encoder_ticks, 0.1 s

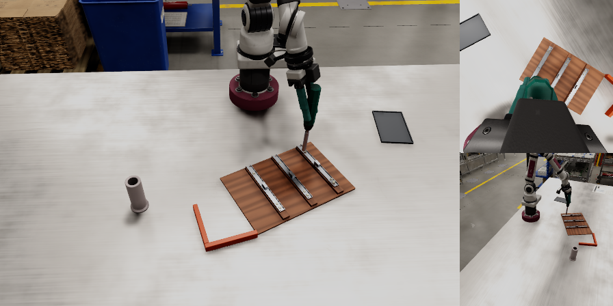R joints -12 3 134 19 34 -71, 305 120 934, 21 28 -94, 78 -62 -1, 27. Camera 1082 -115 1591, -70 2 -72, 3 100 0
1916,2085,3576,2265,2435,1236,27

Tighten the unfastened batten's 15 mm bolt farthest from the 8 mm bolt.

1909,2076,3595,2304,2421,1195,0
